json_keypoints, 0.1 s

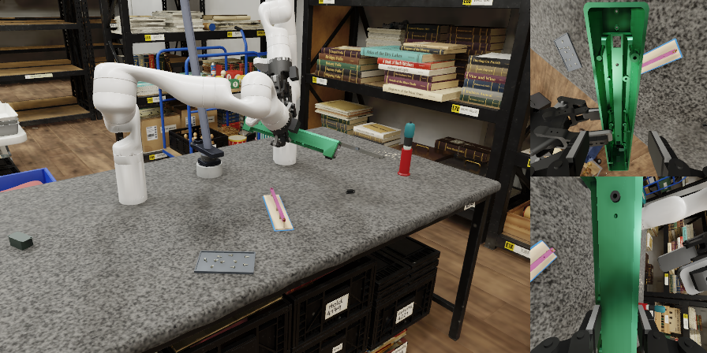R 445 27 273, -48 72 -50, -12 52 85, 36. L 377 60 326, 43 -20 -88, -48 78 -41, 62. Camera 1412 -773 628, -75 55 -37, 59 81 1
{"right": {"points": [502.0, -59.1, 333.1, 448.1, 12.9, 248.9, 441.7, 41.8, 296.2]}, "left": {"points": [325.7, 84.4, 431.7, 357.6, 92.0, 309.3, 396.8, 28.5, 342.9]}}

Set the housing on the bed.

{"right": {"points": [501.8, -59.3, 334.4, 446.1, 22.2, 265.5, 443.8, 32.6, 282.5]}, "left": {"points": [325.9, 85.6, 431.5, 357.8, 93.1, 308.5, 398.3, 27.7, 344.3]}}
